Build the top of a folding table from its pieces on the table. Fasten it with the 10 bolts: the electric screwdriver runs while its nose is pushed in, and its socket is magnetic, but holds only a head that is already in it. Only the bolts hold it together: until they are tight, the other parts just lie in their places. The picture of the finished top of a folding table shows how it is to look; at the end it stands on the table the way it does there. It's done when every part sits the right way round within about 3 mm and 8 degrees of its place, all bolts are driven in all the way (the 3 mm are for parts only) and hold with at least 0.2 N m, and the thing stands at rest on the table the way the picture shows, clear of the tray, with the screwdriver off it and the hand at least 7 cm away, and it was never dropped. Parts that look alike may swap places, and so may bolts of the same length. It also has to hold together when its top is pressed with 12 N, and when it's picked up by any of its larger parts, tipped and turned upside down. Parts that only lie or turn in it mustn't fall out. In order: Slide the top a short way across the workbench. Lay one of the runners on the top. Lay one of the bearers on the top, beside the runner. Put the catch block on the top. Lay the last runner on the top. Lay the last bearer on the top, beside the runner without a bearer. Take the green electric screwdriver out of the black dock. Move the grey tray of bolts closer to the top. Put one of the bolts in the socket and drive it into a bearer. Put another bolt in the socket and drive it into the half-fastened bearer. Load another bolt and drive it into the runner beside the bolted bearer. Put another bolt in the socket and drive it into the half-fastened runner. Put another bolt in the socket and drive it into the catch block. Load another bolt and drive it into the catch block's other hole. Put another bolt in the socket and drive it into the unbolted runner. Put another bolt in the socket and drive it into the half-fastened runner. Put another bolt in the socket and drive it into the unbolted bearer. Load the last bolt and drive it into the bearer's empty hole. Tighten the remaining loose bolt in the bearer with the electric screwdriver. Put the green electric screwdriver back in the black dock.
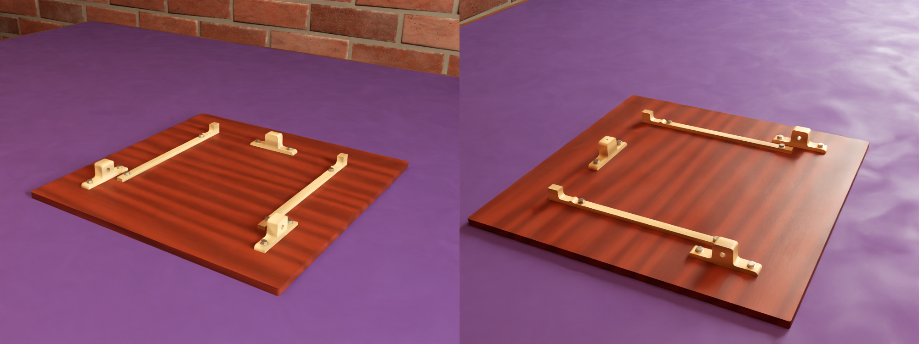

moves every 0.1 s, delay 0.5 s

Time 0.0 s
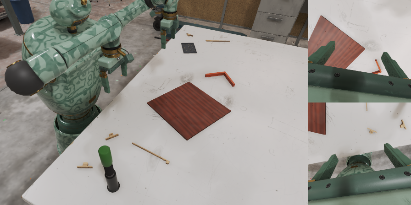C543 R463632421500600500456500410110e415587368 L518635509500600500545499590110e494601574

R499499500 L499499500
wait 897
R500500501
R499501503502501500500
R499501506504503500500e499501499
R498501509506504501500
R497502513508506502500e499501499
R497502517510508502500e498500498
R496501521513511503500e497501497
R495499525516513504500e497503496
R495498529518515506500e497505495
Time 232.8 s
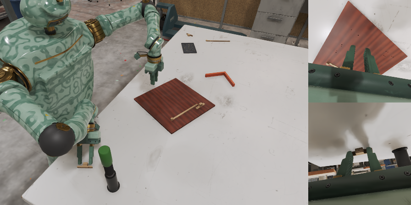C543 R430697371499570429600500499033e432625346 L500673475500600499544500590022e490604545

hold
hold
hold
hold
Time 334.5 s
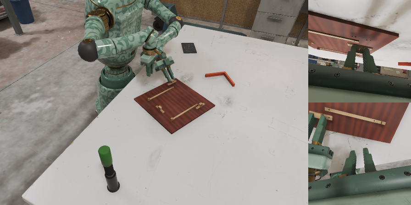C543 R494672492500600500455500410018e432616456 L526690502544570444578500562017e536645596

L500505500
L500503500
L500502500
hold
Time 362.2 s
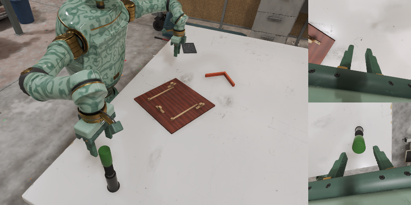C543 R461635348499600500455500411062e406606388 L535673544500600500545500589028e525621616

R500536500
R499532500
R499523500
R499513501
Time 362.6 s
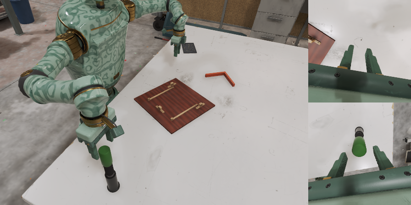C543 R461641348499600500455500411062e405609387 L535673544500600500545500589028e525621616

R500506501
hold
hold
R500499501500500500460
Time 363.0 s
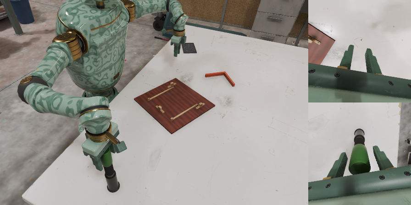C543 R461656349499600500455500411062e402615387 L535673544500600500545500589028e525621616

R499499501500500500460
R499499500500500500460
hold
hold
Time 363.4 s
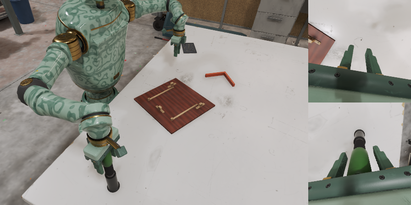C543 R461660349499600500455500411062e401616387 L535673544500600500545500589028e525621616

hold
R500500501500500500460
hold
hold
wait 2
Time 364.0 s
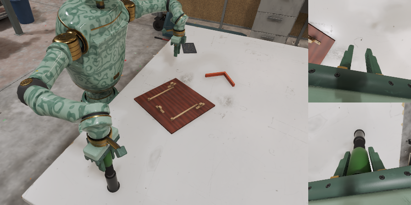C543 R461660349499600500455500411037e401616387 L535673544500600500545500589028e525621616

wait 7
R500498500
R500496500
R500489500
R499479501
R499468501
R500460501
R501457501
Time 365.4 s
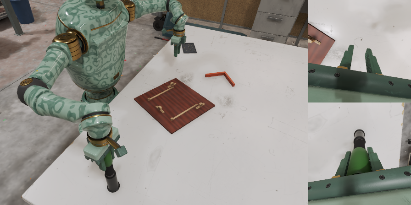C543 R461660349499600500455500411037e401616387 L535673544500600500545500589028e525621616

R501456502
R504461509
R509470519
R516482530e501486502
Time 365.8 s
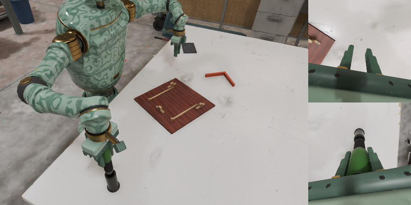C543 R461652349499600500455500411037e402614387 L535672544500600500545500589028e525621616

R522492540
R524498544
R523501542
R518501533
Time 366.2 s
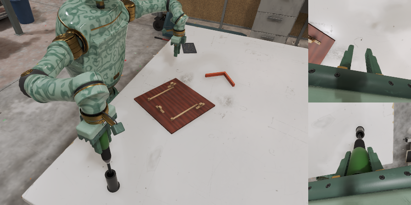C543 R462635350499600500455500411037e406607388 L535673544500600500545500589028e525621616

R511500522
R506499512
R502498505
hold
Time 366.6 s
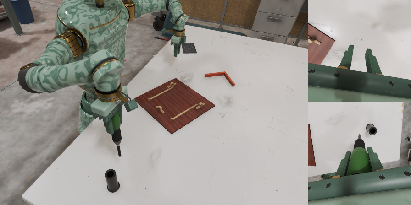C543 R470631365499600500455499411037e407603388 L534673544500600500545500589028e525620616

hold
hold
hold
hold
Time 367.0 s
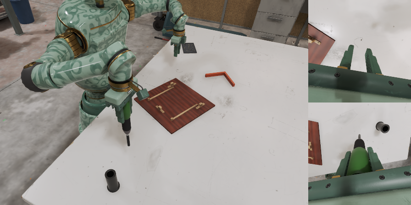C543 R476632375499600500455500411037e410602389 L535673544500600500545500589028e525620616

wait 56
B500502500
B500509500
B500521500
B500533500
B500543500
B501552500
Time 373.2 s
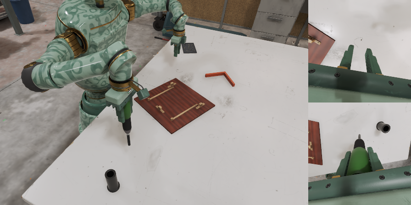C543 R476632375499600500455500411037e410602389 L535673544500600500545500589028e525620616

B501558501
B500560501
B500558500
B501555500
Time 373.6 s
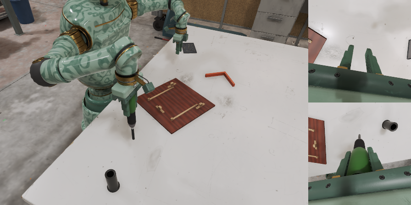C543 R481632385499600500455500411037e413602396 L539673554500600500545500589028e529620623

B501548501
B500540501
B500529500
B500516500
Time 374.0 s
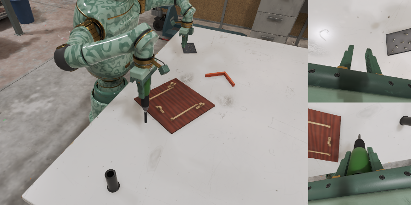C543 R492632407499600500455500411037e424602417 L550673576500600500545500589028e539620645

hold
hold
hold
hold
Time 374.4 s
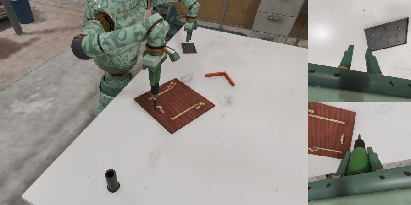C543 R501632424499600500455500410037e434602436 L559673593500600500545500589028e548620663

hold
hold
hold
hold
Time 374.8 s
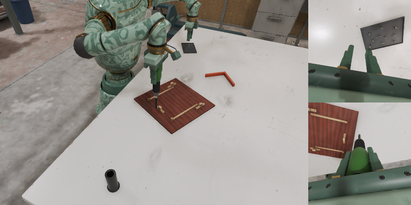C543 R502632426499600500455500411037e435602439 L560672595500600500545500589028e550620667

hold
hold
hold
hold
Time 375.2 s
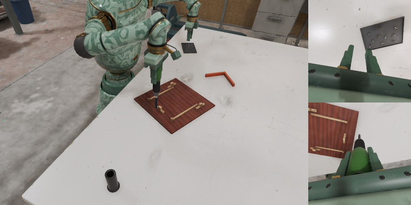C543 R502632426499600500455500410037e435602439 L560673595500600500545500589028e550620667

L500500501500500500540
L500500502500502500540
L500502504500505500540
L501504508500511500540
L502507512500517500527
L502509516500524500500
L503511519500528500500
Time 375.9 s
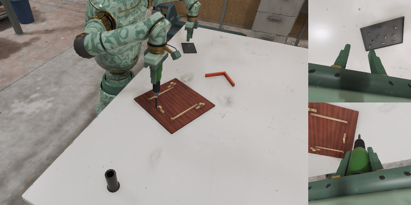C543 R502632426499600500455500410037e435602439 L560673595500600500545500589059e550620667

L504513521499530499500
L504514521499531500500
L504514521500531500500
L504514520500530499500
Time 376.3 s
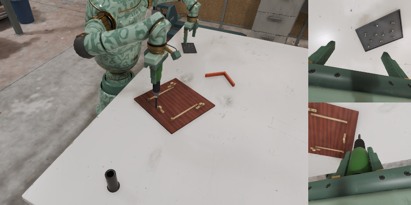C543 R502632426499600500455500410037e435602439 L561675599500600500562500579110e548622669

L503516518500527499500
L502518515500522500500
L502519511500516500500
L501517507500510499500
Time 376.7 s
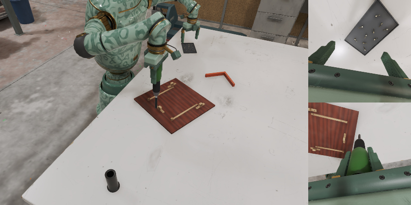C543 R502632426499600500455500410037e435602439 L563681608499600500590501544110e543624676

L500513503
L499509501500501500500
L499504500
hold
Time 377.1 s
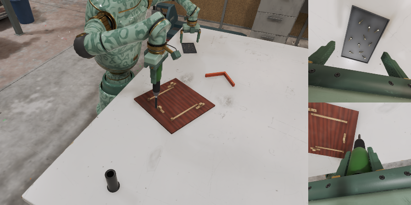C543 R502632426499600500455500410037e435602439 L564688614499600500600501509110e538625681

hold
hold
hold
hold
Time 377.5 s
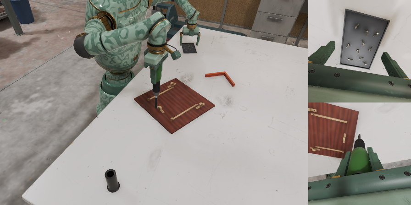C543 R502632426499600500455500410037e435602439 L564694616499600500600501502110e537626682

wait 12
L500502501
L500505501
L500510501
L499513500
L499512500
L499507500
L500503501
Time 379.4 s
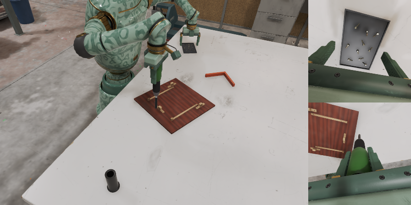C543 R502632426499600500455500410037e435602439 L564694616499600500600501503110e537627682

hold
hold
L499500500500500500460
L499499500500500500460
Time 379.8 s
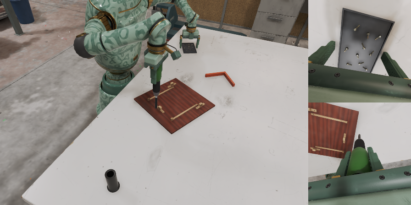C543 R502632426499600500455500410037e435602439 L564699616499600500600501503110e537628681

L499499500500500500460
L499499500500500500490
L499499500500500500490
L499499500500500500490
